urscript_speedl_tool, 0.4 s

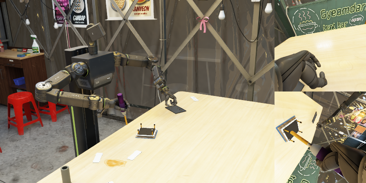R -84 627 1579, 83 34 -45, 51 -12 85, 0, tips 13 39 102, 18 44 103, 4 38 101, -10 41 103, -23 39 90. L 201 751 1914, -13 87 -48, -96 0 27, 8, tips 14 -24 91, 15 -53 91, 5 -37 62, -8 -34 55, -18 -33 50. Base. Camera 837, -1 31 95, 100 5 0

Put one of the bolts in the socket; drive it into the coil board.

speedl(in_tool([0.053, 0.191, 0.051, -0.10, 0.01, 0.59]), a=5) # right
rq_move(254) # right
set_thumb([0.000, 0.000, 0.000]) # right
set_index([0.000, 0.000, 0.000]) # right
set_middle([0.000, 0.000, 0.000]) # right
set_ring([0.000, 0.000, 0.000]) # right
set_little([0.000, 0.000, 0.000]) # right
speedl(in_tool([-0.182, 0.013, -0.067, 0.08, -0.50, -0.33]), a=5) # left
rq_move(229) # left
set_thumb([0.002, -0.010, 0.000]) # left
set_index([0.000, 0.007, 0.000]) # left
set_middle([0.000, 0.000, -0.013]) # left
set_ring([0.000, 0.000, -0.008]) # left
set_little([0.002, 0.000, -0.007]) # left
set_base([0.000, 0.000, 0.000])
